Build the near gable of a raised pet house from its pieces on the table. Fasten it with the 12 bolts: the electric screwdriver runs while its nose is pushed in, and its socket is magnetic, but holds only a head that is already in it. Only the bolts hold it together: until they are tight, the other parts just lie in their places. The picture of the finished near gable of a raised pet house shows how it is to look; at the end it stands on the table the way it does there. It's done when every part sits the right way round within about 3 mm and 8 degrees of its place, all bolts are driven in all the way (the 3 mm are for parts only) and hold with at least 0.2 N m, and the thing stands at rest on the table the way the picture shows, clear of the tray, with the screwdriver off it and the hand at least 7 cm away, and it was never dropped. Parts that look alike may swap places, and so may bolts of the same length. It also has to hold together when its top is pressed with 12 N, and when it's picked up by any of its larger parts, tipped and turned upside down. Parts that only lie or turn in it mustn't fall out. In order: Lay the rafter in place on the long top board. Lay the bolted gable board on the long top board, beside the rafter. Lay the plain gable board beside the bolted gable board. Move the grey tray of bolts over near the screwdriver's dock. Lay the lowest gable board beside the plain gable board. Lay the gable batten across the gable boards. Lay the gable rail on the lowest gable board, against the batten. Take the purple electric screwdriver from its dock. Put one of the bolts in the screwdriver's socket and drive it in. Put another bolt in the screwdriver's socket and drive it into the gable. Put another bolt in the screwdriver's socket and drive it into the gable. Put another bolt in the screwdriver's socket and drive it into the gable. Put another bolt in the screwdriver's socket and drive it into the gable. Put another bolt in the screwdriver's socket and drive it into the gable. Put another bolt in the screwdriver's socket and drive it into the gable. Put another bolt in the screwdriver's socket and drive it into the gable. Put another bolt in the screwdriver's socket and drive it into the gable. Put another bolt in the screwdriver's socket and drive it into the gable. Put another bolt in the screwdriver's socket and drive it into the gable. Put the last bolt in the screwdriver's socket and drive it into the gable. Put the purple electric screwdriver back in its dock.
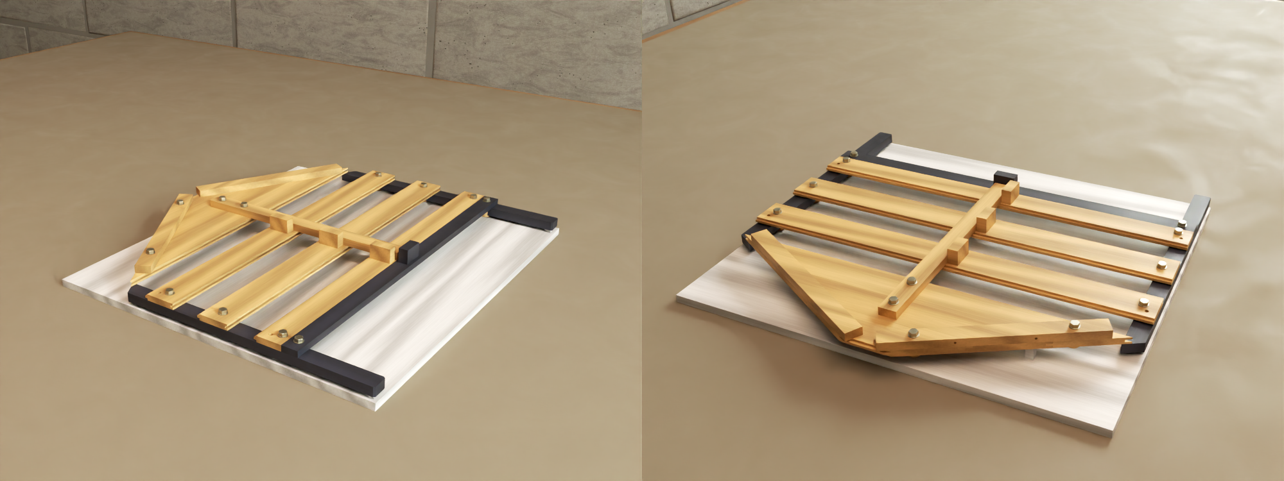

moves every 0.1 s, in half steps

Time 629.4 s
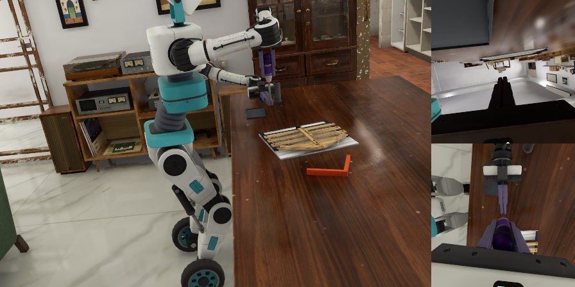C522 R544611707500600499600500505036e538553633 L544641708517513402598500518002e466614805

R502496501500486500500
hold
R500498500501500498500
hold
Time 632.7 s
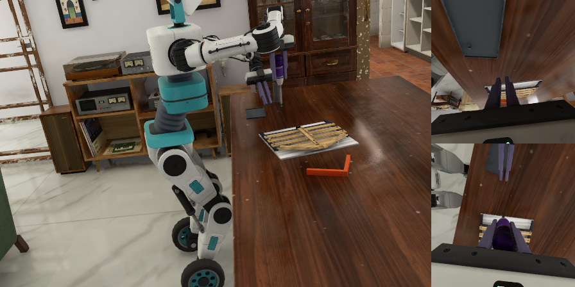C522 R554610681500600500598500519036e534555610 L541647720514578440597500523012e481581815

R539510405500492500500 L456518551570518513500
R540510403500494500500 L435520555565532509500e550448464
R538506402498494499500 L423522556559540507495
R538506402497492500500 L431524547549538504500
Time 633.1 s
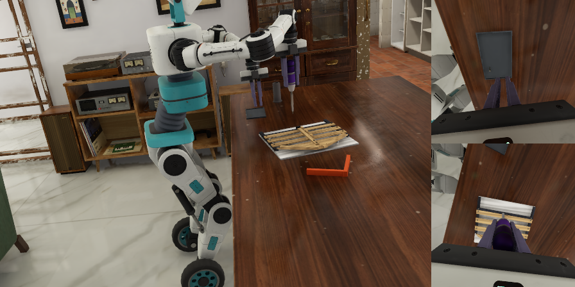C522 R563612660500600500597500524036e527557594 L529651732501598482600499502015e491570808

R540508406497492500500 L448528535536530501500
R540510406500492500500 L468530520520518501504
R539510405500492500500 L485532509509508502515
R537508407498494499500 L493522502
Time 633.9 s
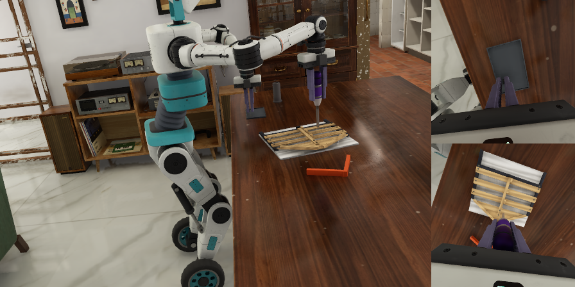C522 R580617618499600500593501535036e516560580 L521658737499600500599501487019e494570804

R531518433498494499500
R520524457 L500500500498500499492
R509528479 L500500500500500500492
R502520494 L497500500500500500497
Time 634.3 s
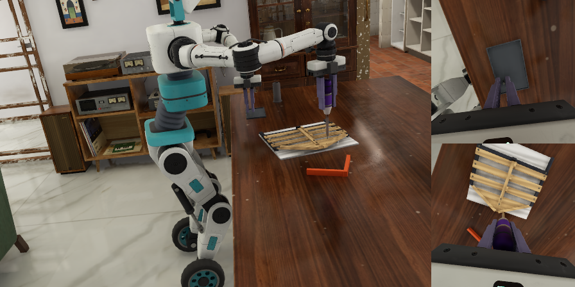C522 R585623608499600499593501538036e515562580 L521659737499600500599501487016e494570804

hold
L500500500
R499496502
hold
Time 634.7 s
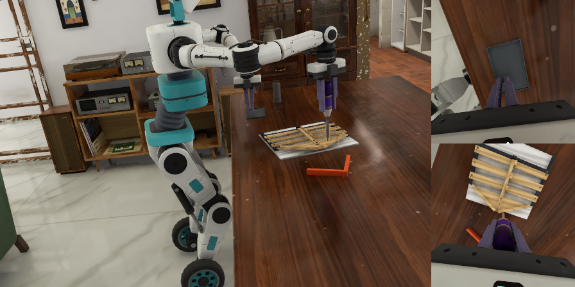C522 R585624608500600499593501538036e515562579 L521659737500600500599500487009e494570804

hold
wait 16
R499498502
R497502503
R495504506
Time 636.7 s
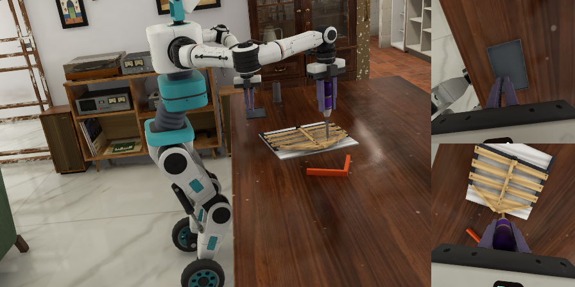C522 R585624608500600499592501538036e515563579 L521659737500600500599500487009e494570804

R494506508
R495506506
R497508503
R500506500
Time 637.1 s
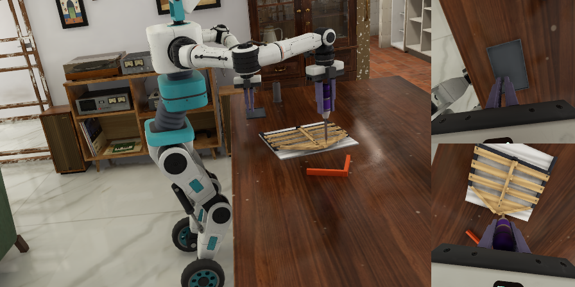C522 R584626609499600499593501538036e515563579 L521659737500600500599500487009e494570804

R500504500
R500502500
hold
R500500500
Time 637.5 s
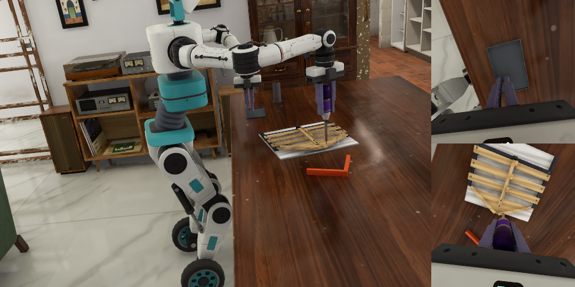C522 R584627609500600499593501538036e515564579 L521659737500600500599500487009e494570804

R500502500
R500504500
hold
R499502502
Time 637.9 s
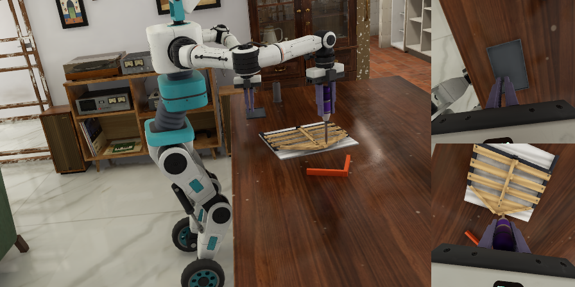C522 R584628609500600499593501538036e515564579 L521659737500600500599500487009e494570804

R499502502
R498504499
R498504499
R500498500
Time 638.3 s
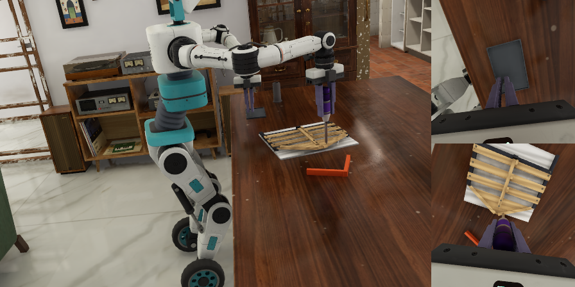C522 R584629609500600499593500538036e515564579 L521658737500600500599500487009e494570804

hold
hold
hold
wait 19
R500502500 L500506500500498500500
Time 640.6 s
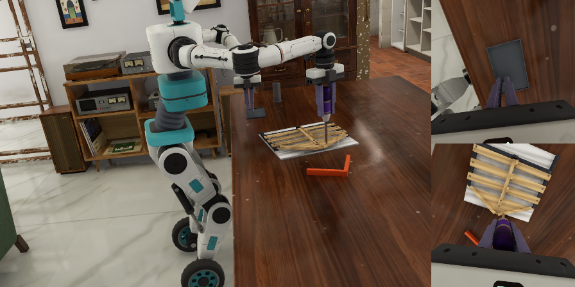C522 R584629609500600499593501538036e515564579 L521659737500600500599500487009e494570804

R499506502 L500514500500494500500
R499510502 L500516500
R500514500 L502512501
L502510501
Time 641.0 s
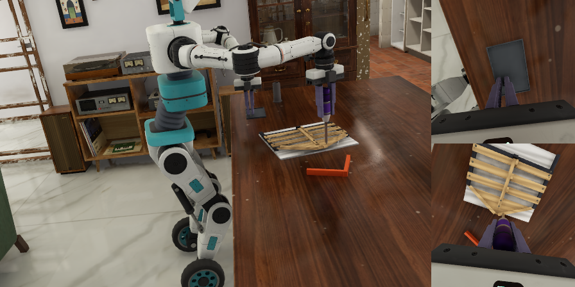C522 R584630609500600499593501538036e515564579 L521662737500600500599500490009e494572804

R498510499 L500508500
L500508500
L500506500
L500504500
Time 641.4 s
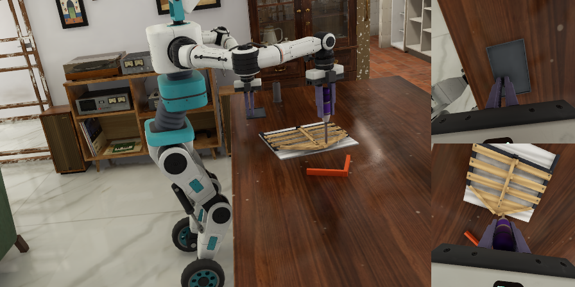C522 R584630609500600499593500538036e515564579 L521663737500600500599500490009e494572804

R500510500 L500502500500500500496
hold
R500510500502498501500
L500502500500500500497
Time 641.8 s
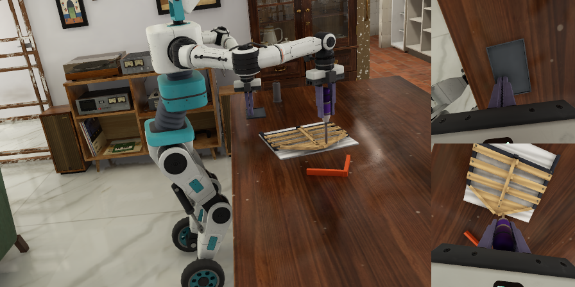C522 R584630609500600499592501539036e515564579 L521663737500600500599500490002e494572804

hold
hold
hold
hold
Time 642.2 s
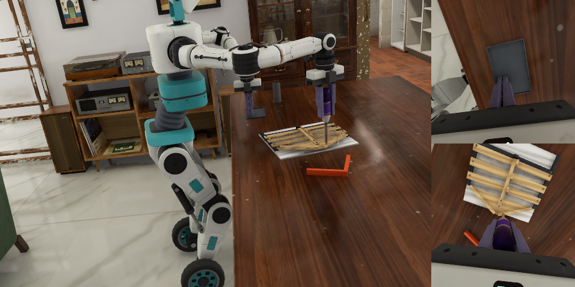C522 R584630609500600499592501539036e515565579 L521663737500600500599500490002e494572804

hold
hold
hold
hold
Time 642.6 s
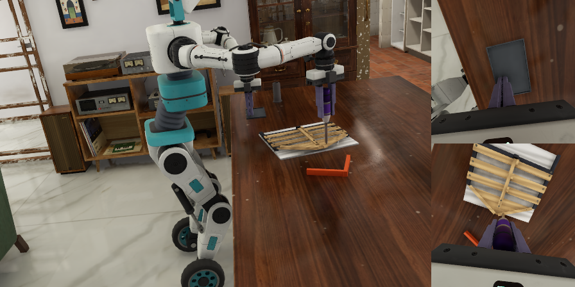C522 R584630609500600499592501539036e515565579 L521663737500600500599500490002e494572804

hold
hold
hold
R500510500 L501488498
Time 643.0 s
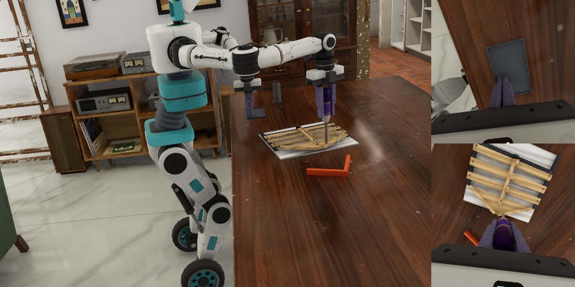C522 R584630609500600499592501539036e515565579 L521663738500600500599500490002e494572804

L504470498500498500500
L511462493494494501500
L518464484487490503500
R499510502 L542468467470478502500
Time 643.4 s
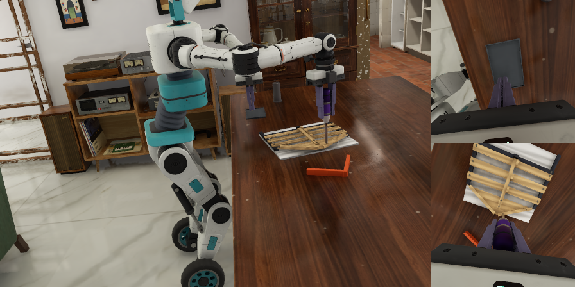C522 R584630609500600499592501539036e515565579 L524655735499600493600500496002e493570805

L566470453456466500500
L574472447446462497500
L569474443441466490500
L555478445436476487500
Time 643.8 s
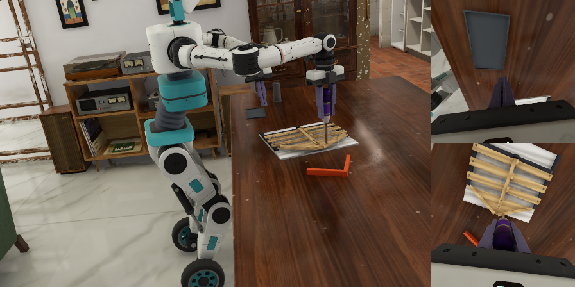C522 R584630609500600499592501539036e515565579 L539649723509588454598501521002e487575811

L540480448433488484500
R500510500 L523482452429498483500
L509484454427504482500
L503486458427506482500
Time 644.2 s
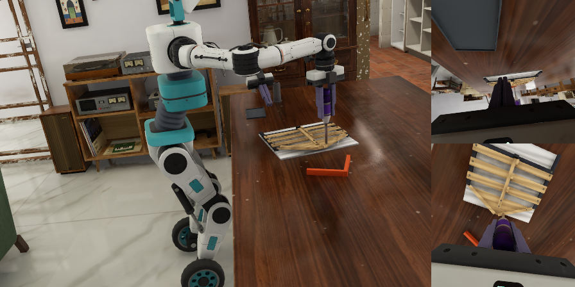C522 R584630609499600499592501539036e515565579 L543645713518552416598501522002e474592814

R500510500 L500484462429508483500
L498486470442506486500
L499488479458504492500
L500494487475502495500
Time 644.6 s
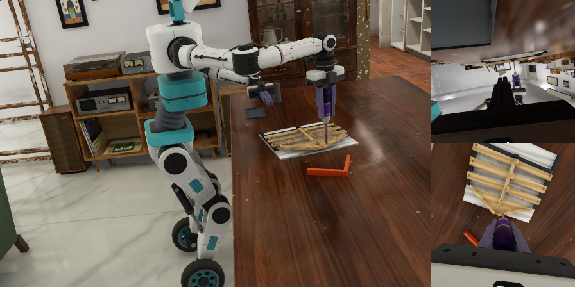C522 R584631609499600499592501539036e515565579 L543642708517515403599500517002e466612805

hold
L498500499
R499510502
hold
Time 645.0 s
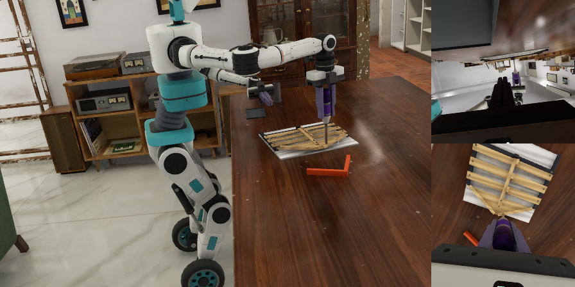C522 R584631609500600499592501539036e515565579 L543642707517513402598500517002e466613804

hold
hold
hold
hold
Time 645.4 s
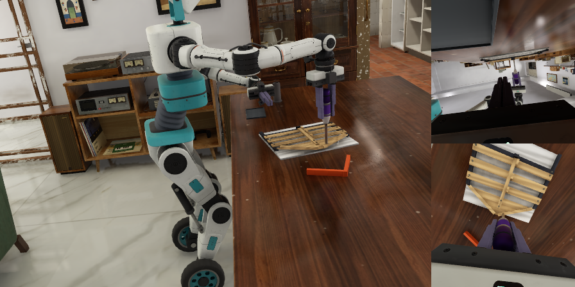C522 R584631609500600499592501539036e515565579 L543642707517513402599500517002e466613804

hold
hold
hold
hold
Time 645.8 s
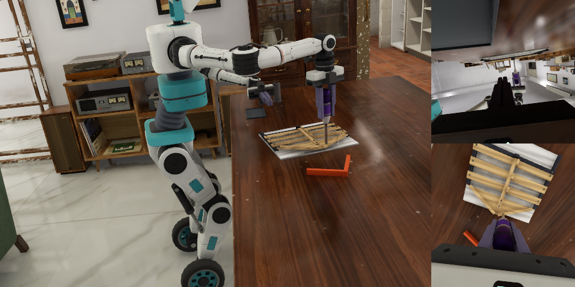C522 R584631609500600499592501539036e515565579 L543642707517513402599500517002e466613804

hold
hold
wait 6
R500504500
R496502502498500496500
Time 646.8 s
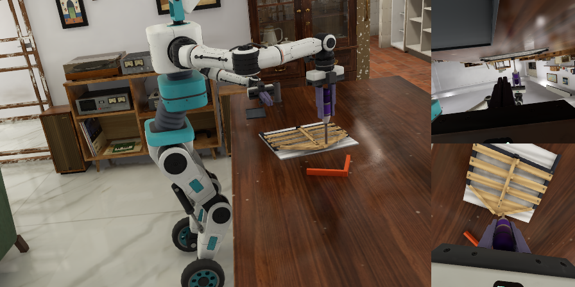C522 R584631609500600499592501539036e515565579 L543642707517513402599500517002e466613804

R487500510490500487500
R479502516482500478500
R476504519481502476500
R478506518481502476500
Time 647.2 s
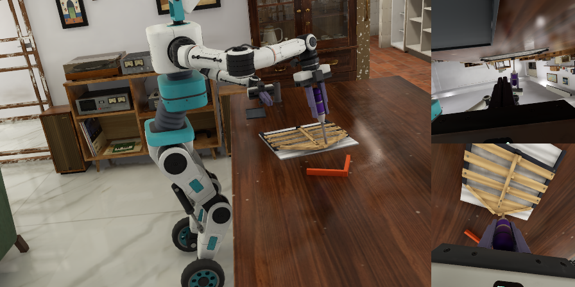C522 R579630613516598485592491539036e510564575 L543642707517513402599500517002e466613804

R478510518481500476500
R482506516485500480500
R491498508
R497482503498500499500
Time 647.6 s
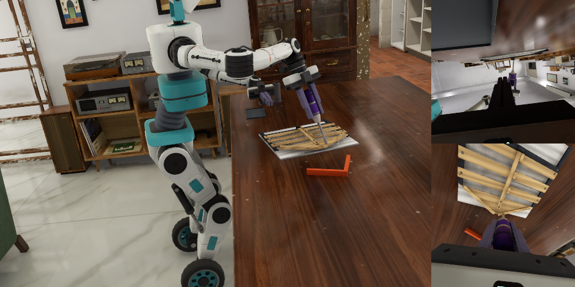C522 R576631615527593477590484540036e509565574 L543642707517513402599500517002e466613804

R499460504500500500500
R495448516500506500500
R484450541503520503500
R474460564506534505500
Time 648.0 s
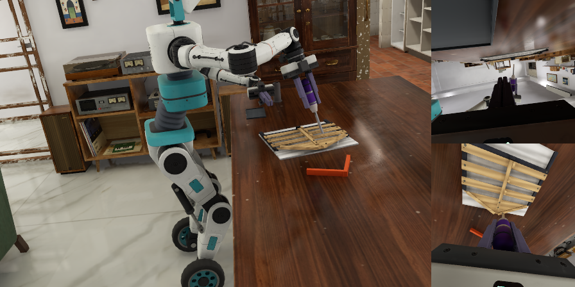C522 R574621622523594476594485530036e512563576 L543642707517513402599500517002e466613804

R467470579508544506500
R462478588508550506500e557488559
R461482592508552506500e552474563
R463482593510552503500e542458560 Le502500504
